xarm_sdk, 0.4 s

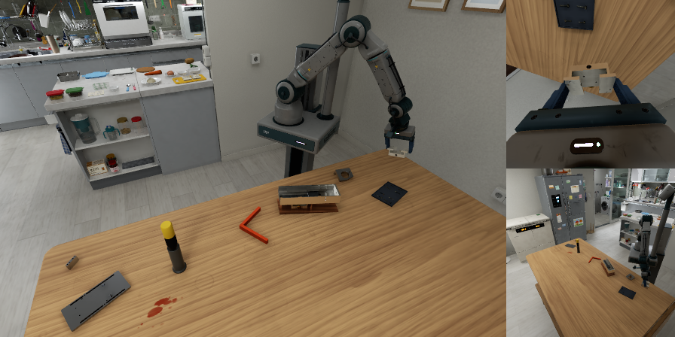R -22 537 163, -26 21 -94, -13 -97 -18, 85. Base. Camera 1205 577 811, -66 -47 -59, -57 82 -2
arm.set_servo_cartesian([-22.4, 537.1, 163.2, -169.3, 16.4, -4.7])
arm.set_gripper_position(655)
base.move(0.0, 0.0, 0.0)

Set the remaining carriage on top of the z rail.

arm.set_servo_cartesian([53.9, 494.1, 166.1, -172.6, 6.6, 20.5])
arm.set_gripper_position(576)
